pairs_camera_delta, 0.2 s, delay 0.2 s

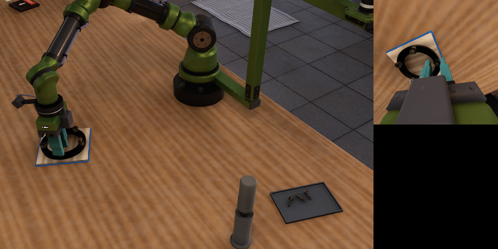R -337 60 1125, 0 78 63, -8 63 -77, 24. Camera 802, 0 -78 -63

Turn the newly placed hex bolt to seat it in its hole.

position x=-2 y=+0 z=+0 rotation rx=+0.1 ry=-0.1 rz=+0.1
